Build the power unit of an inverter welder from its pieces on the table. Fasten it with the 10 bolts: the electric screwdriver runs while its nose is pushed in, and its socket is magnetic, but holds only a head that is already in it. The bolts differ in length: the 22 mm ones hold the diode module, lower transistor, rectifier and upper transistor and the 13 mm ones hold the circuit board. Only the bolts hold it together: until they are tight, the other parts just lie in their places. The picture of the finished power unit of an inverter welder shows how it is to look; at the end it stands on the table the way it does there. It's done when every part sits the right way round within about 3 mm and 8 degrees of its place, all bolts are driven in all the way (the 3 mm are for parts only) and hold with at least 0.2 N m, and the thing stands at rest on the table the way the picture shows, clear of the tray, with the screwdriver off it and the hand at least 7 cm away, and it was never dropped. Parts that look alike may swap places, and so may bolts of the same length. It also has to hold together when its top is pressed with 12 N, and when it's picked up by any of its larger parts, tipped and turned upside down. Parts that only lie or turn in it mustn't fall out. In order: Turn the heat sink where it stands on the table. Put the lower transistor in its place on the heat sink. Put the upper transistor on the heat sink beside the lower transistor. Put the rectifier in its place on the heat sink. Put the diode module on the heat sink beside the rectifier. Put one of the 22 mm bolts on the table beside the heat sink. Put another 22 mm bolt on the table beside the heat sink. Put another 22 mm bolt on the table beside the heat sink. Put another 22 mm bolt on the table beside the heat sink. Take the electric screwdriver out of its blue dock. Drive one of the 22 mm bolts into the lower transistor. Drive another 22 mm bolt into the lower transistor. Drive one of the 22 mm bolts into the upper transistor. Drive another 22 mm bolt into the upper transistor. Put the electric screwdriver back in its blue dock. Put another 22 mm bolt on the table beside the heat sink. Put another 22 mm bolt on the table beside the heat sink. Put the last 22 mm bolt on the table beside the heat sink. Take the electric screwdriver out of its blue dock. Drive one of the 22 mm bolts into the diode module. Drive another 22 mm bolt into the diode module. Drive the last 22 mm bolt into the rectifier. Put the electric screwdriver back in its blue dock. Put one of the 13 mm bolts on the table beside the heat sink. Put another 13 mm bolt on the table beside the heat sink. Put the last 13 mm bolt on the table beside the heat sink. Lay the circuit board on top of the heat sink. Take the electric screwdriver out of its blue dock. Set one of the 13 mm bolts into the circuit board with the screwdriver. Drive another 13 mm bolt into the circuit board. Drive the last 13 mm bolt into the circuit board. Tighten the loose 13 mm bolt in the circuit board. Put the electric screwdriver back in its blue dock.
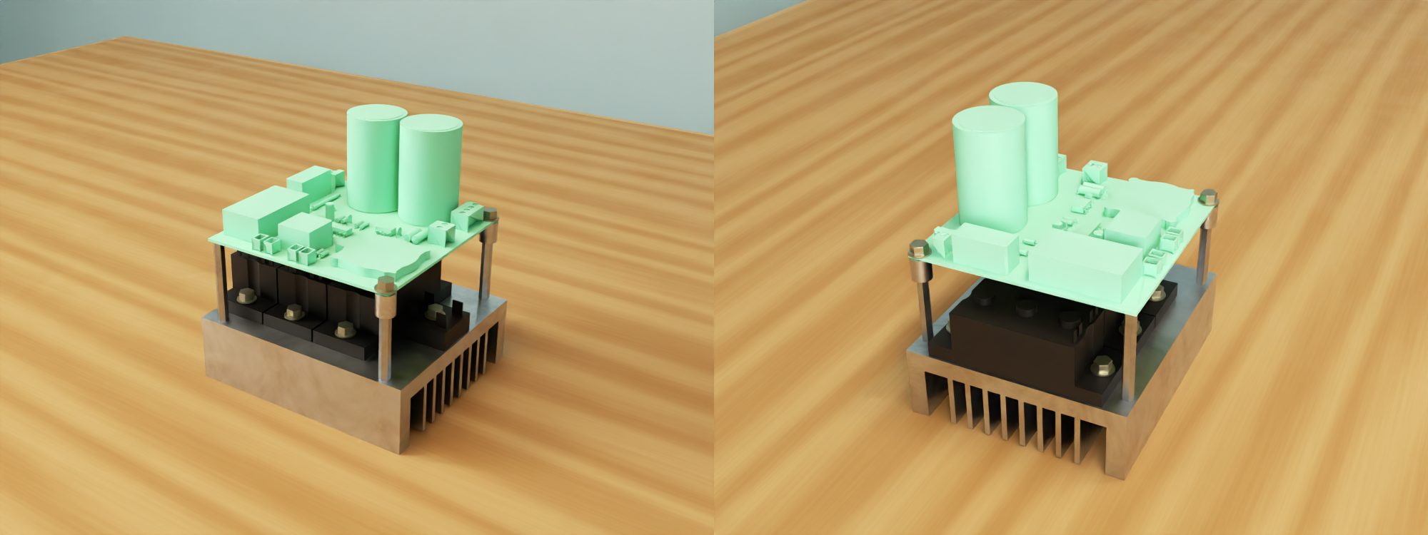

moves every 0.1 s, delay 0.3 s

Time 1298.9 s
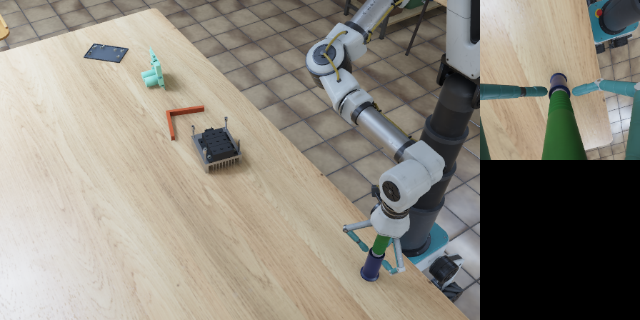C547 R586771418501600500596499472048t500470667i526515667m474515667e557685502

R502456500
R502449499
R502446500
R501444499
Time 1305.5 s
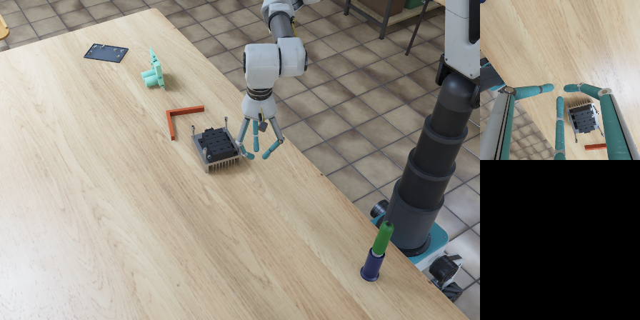C547 R513742480503600504413501550014t500483698i510506697m490506697e533672568

R470508524500540501500t500516495i477489489m523489489
R470508524500540501500t500512496i481491491m519491491
R470509525500540501500t500492505i509507505m491507505
R470509525500539501500i509507504e503501510
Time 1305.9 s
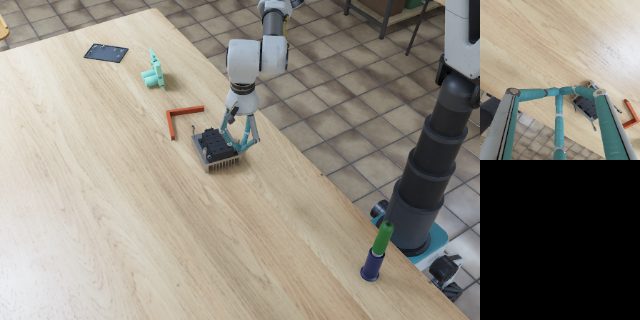C547 R503745488504600502445500584000t500493695i504500695m496500695e534673574

R471509524500538501500t500494503
R473508522500536501500i503502501
R477506518500531501500e504508502
R482504515500525501500e510522496
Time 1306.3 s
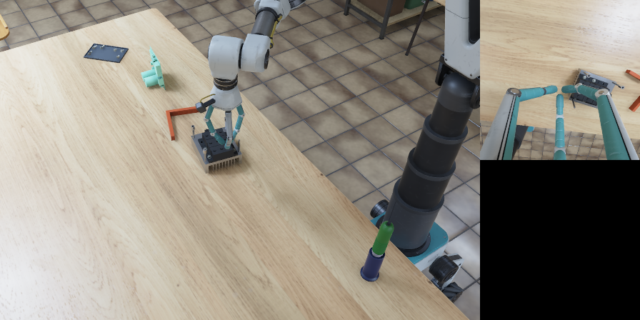C547 R492748496504600501489500599013t500486699i511506699m489506699e535674577

R488503511500518501500e513528492
R494502507500511500500e512526491
R497501505501506500500
hold
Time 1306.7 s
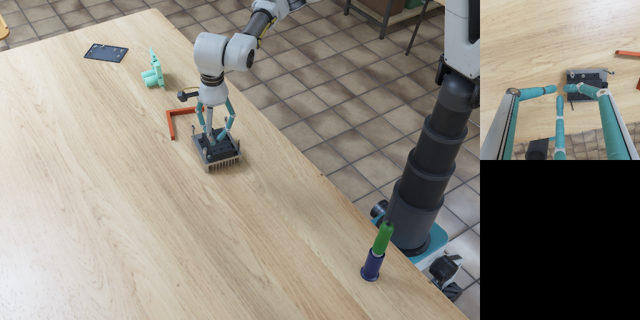C547 R483750502503600499523500597016t500486699i512507700m488507700e537677578

hold
hold
hold
hold
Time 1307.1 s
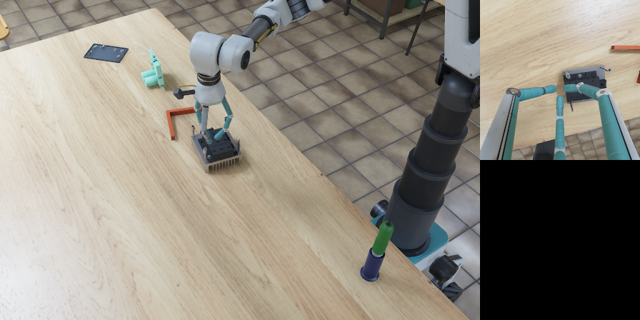C547 R482751504503600499531500595016t500486699i512507700m488507700e540683576

R502498499 B500499500
B500495500
B500489500
B500484500
B500479500
B500474500
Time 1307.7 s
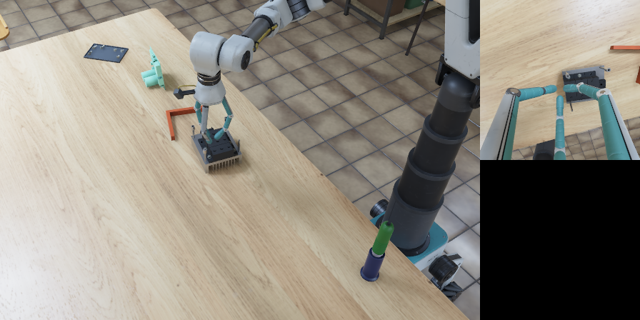C547 R482751504503600500531499595016t500486699i512507700m488507700e539683576

B500469500
B501465500
B501461500
B500457500
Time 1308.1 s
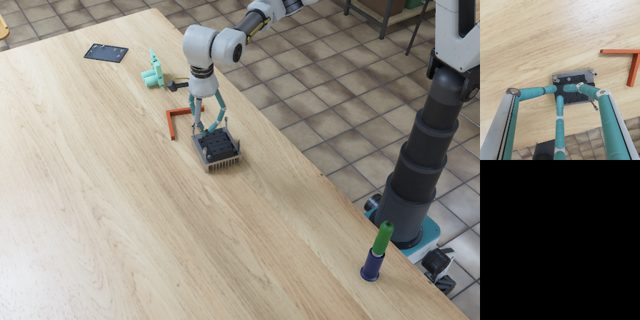C547 R476751513503600500531499595016t500486699i512507700m488507700e535683584

B500453501
B501449500
B500445500
B500442500
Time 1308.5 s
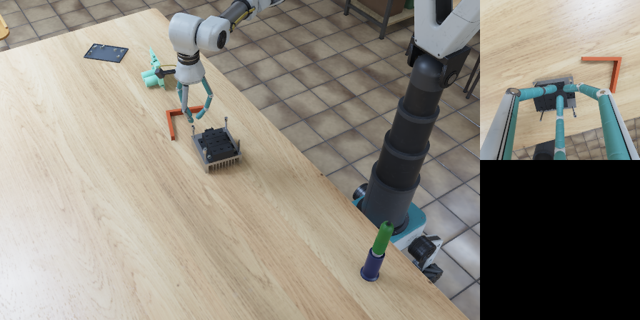C547 R466751528503600500531499595016t500486699i512507700m488507700e525683598

B501439500
B501437500
B500435500
B500434500
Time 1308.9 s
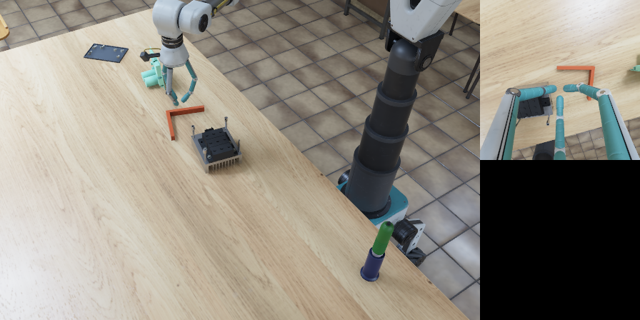C547 R453751548503600500531499595016t500486699i512507700m488507700e512683618

B501433500
B501432500
B500431500
R501499500 B500431500
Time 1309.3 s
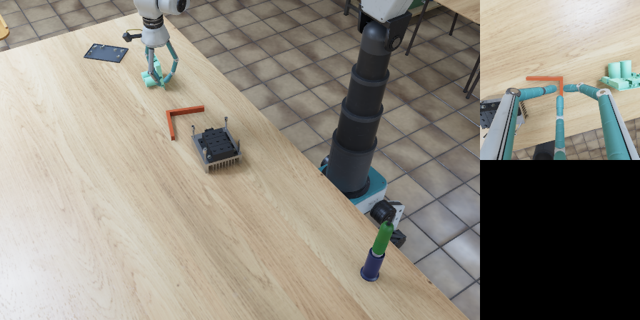C547 R437751572503600499531500595016t500486699i512507700m488507700e497683641

B501431500
B501431500
B500432501
B500434501
